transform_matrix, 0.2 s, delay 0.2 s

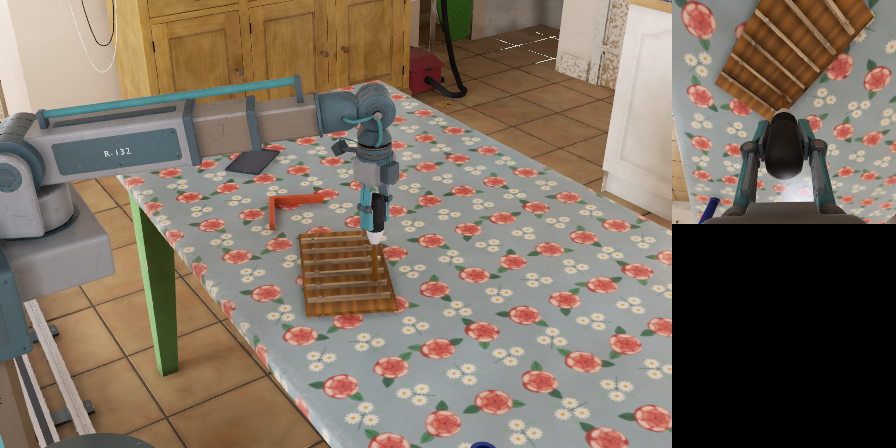R 618 -280 166, 1 0 -100, 96 27 1, 36. Base. Camera -124 -1386 914, 44 75 -50, 86 -52 -2
matrix: -0.274 0.962 0.009 0.618 0.962 0.274 -0.002 -0.280 -0.004 0.009 -1.000 0.166; gripper: 0.036
base: 0.000 0.000 0.000

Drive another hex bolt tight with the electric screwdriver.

matrix: -0.274 0.962 0.009 0.617 0.962 0.274 -0.002 -0.280 -0.004 0.008 -1.000 0.158; gripper: 0.020
